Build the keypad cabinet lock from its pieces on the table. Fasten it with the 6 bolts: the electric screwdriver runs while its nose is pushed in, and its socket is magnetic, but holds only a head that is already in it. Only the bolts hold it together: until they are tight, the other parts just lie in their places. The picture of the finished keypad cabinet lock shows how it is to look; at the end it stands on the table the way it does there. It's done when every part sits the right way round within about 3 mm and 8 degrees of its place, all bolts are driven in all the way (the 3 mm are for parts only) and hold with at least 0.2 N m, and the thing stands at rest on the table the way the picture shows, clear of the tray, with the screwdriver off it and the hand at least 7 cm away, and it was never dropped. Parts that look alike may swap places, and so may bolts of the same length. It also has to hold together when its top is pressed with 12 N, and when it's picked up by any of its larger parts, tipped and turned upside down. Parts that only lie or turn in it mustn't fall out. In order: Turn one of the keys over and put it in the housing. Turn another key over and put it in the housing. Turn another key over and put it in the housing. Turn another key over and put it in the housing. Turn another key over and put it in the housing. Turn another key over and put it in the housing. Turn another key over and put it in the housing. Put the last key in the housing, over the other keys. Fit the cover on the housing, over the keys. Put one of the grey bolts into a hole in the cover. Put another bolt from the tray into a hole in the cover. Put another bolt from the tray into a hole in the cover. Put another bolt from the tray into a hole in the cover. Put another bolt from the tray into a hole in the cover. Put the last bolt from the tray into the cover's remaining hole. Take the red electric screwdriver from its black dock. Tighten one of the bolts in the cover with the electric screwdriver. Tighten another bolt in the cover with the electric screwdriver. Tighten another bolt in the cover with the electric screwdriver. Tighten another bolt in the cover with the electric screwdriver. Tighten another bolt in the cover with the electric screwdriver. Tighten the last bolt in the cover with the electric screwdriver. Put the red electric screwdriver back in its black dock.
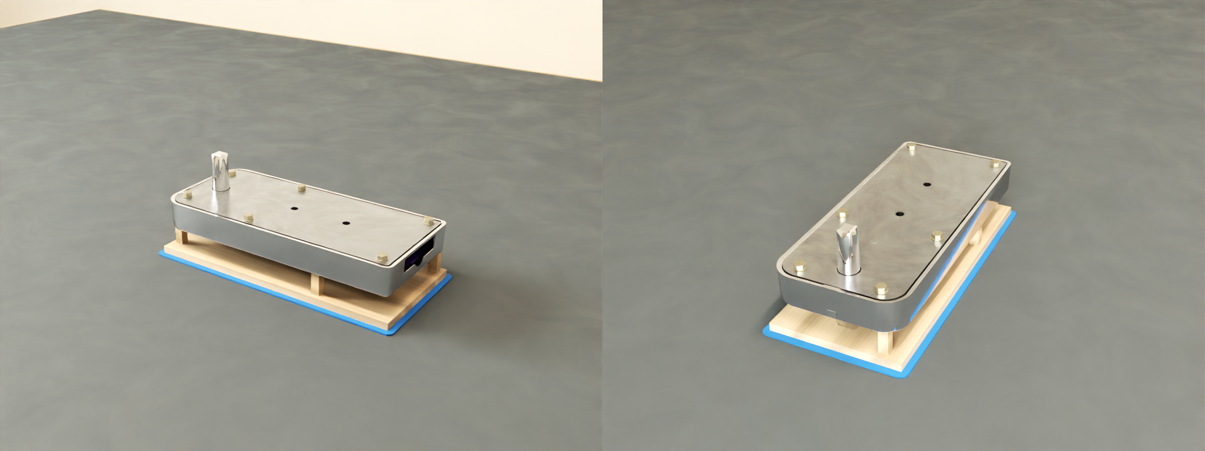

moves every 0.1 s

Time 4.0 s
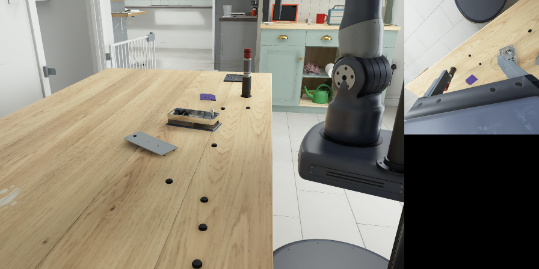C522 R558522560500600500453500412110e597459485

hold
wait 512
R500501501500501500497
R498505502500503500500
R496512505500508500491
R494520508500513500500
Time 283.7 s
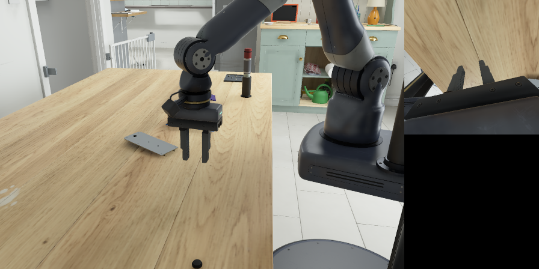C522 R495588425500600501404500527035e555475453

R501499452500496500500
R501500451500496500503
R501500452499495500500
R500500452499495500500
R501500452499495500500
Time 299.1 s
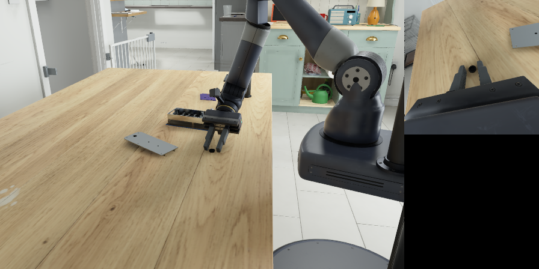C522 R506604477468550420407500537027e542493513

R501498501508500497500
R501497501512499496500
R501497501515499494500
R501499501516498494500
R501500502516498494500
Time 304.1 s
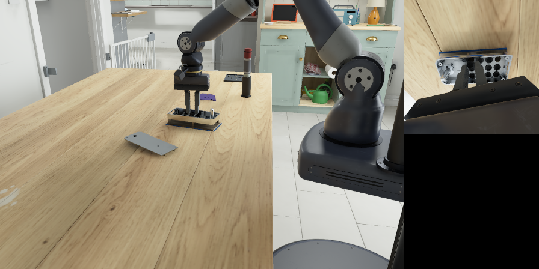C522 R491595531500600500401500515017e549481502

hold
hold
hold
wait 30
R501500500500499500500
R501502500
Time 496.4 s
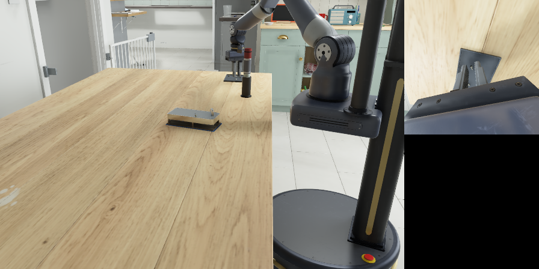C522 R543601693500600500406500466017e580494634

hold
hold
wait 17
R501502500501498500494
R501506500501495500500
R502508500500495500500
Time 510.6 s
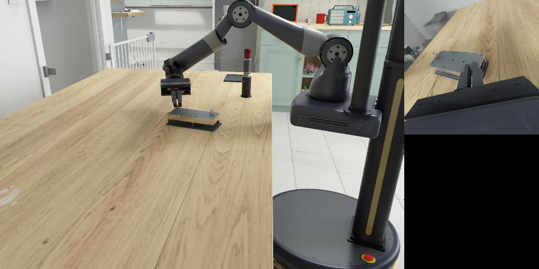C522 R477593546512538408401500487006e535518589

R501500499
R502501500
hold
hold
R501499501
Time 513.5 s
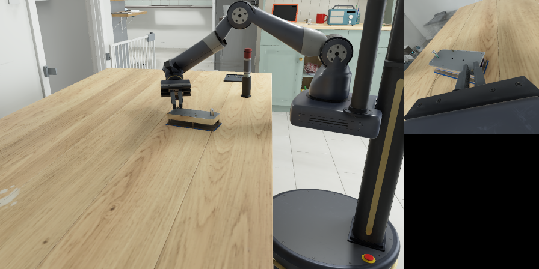C522 R477594546512538408401500487012e535519589

hold
hold
hold
hold
hold
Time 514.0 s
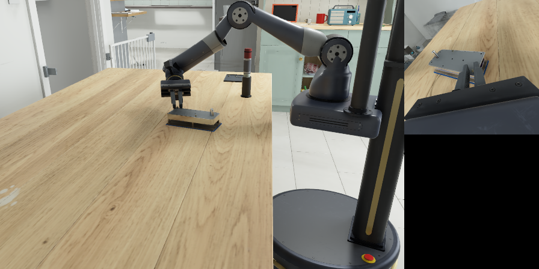C522 R477594546512538408401500487012e535519589

hold
hold
hold
hold
hold
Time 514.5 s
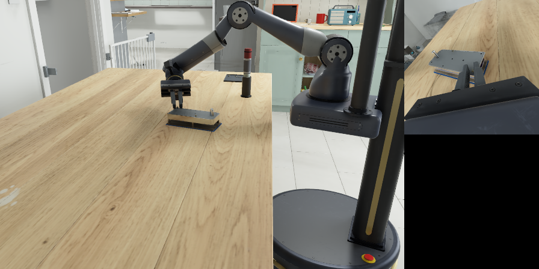C522 R477594546512538408401500487012e535519589

hold
hold
hold
hold
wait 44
R501497500
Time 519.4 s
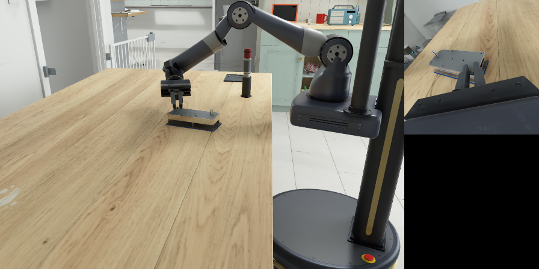C522 R477594546512538408401500487012e535519589

R502494501
R503490504501501499500
R505489510503503498500
R508490519505505496500
R511492528506507493500
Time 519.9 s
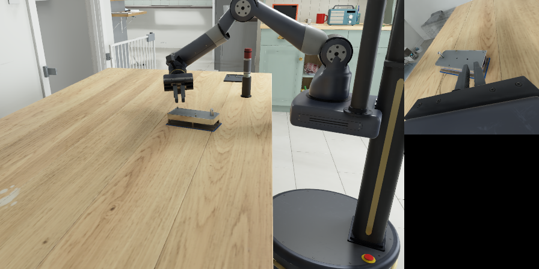C522 R479590552509542410400506493012e538513591

R514496537508509491500
R517498542509510489500
R518500544509511488500
R518500545509512488504
R518500545509512488500
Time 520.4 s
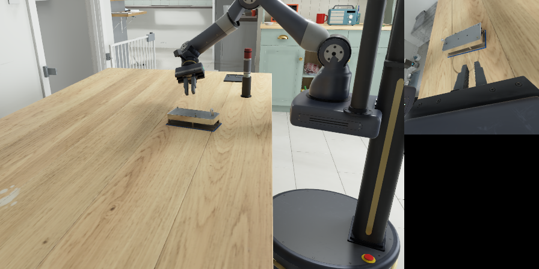C522 R488589576501555417405526516016e546503601

R518500545509512488500
R518501545509513488500
R518501545509514488500
R518500546509514488500
R517499545509515489503
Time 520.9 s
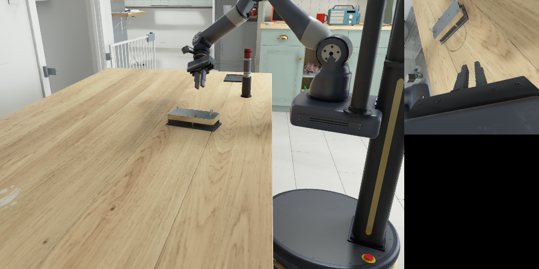C522 R497590600495569427420541544017e555496610

R518500546508515489500
R519500546508515489496
R519500546508516489500
R518499546508517490500
R518500546508517490500
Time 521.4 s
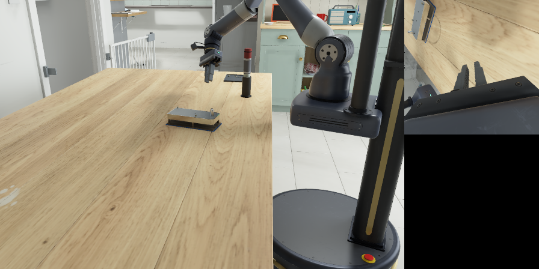C522 R506590626489580441447546571015e564492617

R518500546508517490500
R518500545507517490500
R518499546507517491504
R518500546507517491500
R518500546507518491500
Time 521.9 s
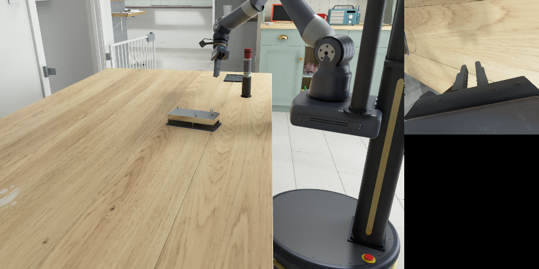C522 R516590651487589456482542589019e571492624

R518501546507519491500
R519501546508519492500
R519501546508519492500
R519501545507519492503
R519501546507520492500
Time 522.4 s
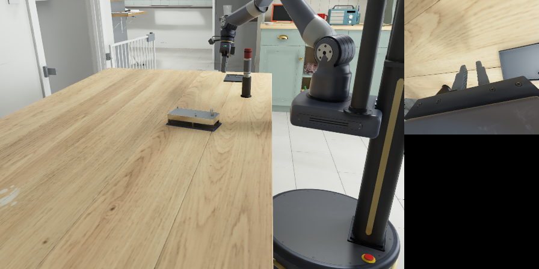C522 R525591677489596473522529593022e576495632

R519500545507520493495
R519499545507519493500
R520500545508520493500
R520502544508520494500
R519504543508520494500
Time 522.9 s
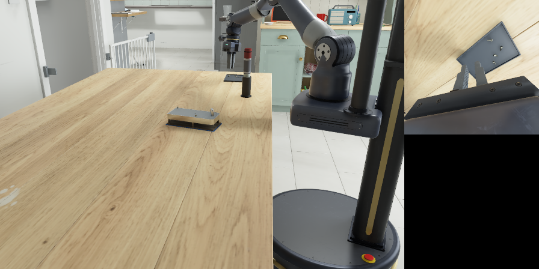C522 R536592701494599489558512581017e580501639

R518509541507519494500
R516513535506517495500
R513515527505514496500
R508513519504510497500
R504510510503505498500
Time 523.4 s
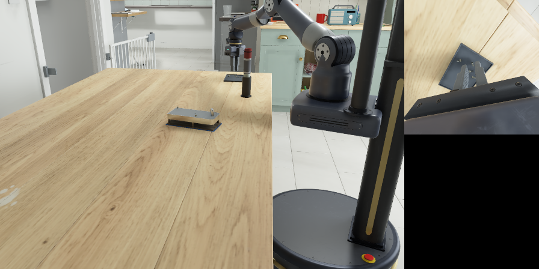C522 R542599717500600499577501564017e580512647

R502506504502502499500
hold
hold
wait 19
R501499499500500500494
R500501499500498500500
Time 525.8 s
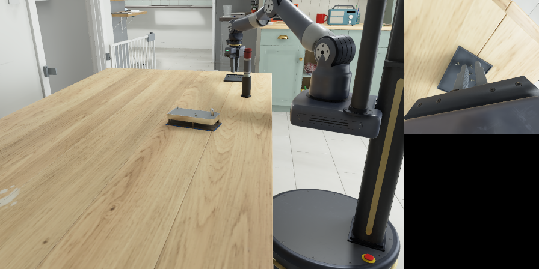C522 R542600718500600500578500563017e580513647

R500504499500496500500
R499506499500497500500
R499506498
R499505498
R500504499
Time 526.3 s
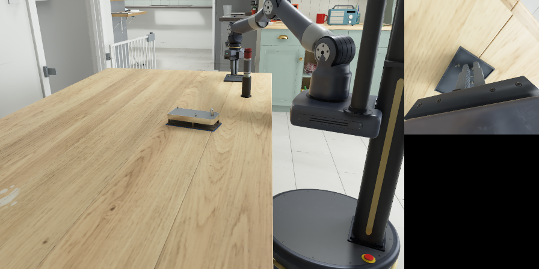C522 R541603717501600500575500566011e579515648

R500503499
R500502499
R500502499
hold
R500500499
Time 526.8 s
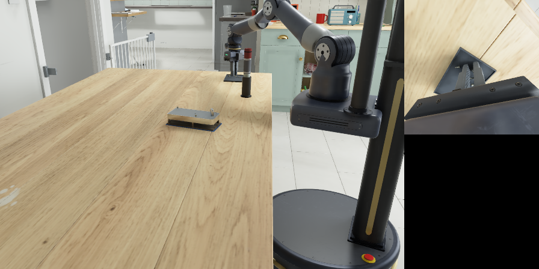C522 R541605717501600500575500566011e579516648

hold
R501500499
R501500499500499500496
hold
R500499499500500500497
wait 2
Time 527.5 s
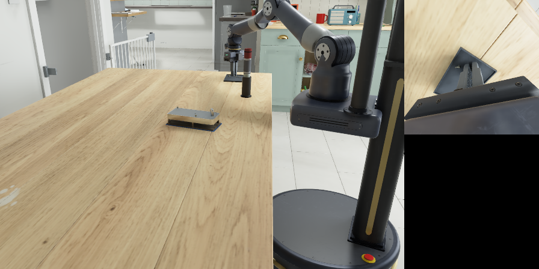C522 R541605717501600500575500566006e579516648

R501499500500500501497
hold
hold
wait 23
R501498499
R500496499
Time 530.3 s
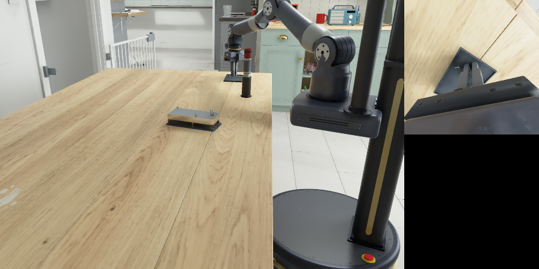C522 R541605717500600500575500566006e579516648

R498492497500499501500
R494486492499496502500
R489479486498492504500
R483472480496487507500
R478468475494484509500
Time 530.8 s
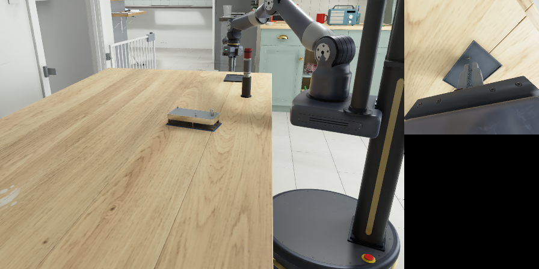C522 R536597712494600496566507574006e579510645

R475467471493482509504
R473468469492481509500
R473468468491480509500
R475471466490480509500
R478475463491481509500
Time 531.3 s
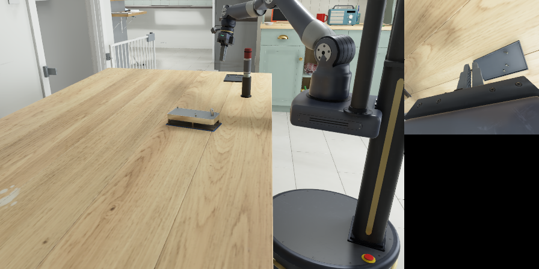C522 R522580695483596477534528590006e577504640

R482481459491482510500
R486488454492483510500
R489493451493484511500
R491496449493485511500
R492497449493486511500
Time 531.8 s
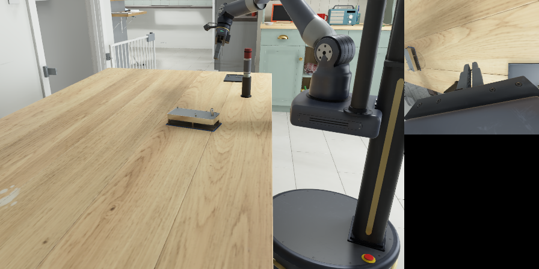C522 R514574670476587457498544590006e576495632

R492498449493486511500
R493498449493487511500
R493497450494487512500
R493497450495488512500
R493498449495489512500
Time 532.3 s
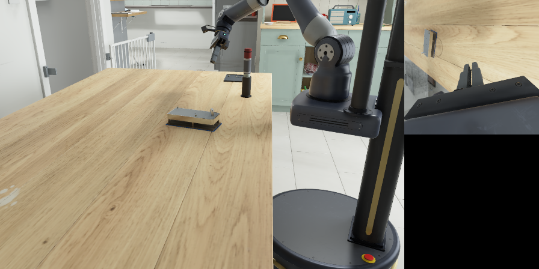C522 R510573643471575441466549580006e576487623

R493498450494490511500
R493497450495490511500
R493498451495491511500
R493498450495491512500
R493498451496492512500
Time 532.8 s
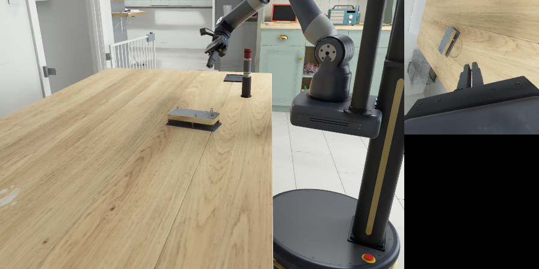C522 R506573616468563429442547567006e574482614

R493497451497493511500
R493498450497493511500
R493498451497494511500
R493498451497495511500
R493498451498495511500
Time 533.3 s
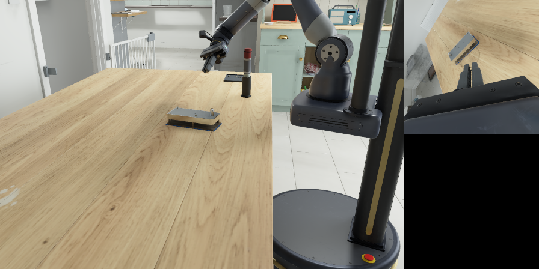C522 R502572589465552422426536557006e571479604

R493499451498495510500
R494499452499496510500
R494499451499497510500
R495499451499497510500
R499502454500497510500
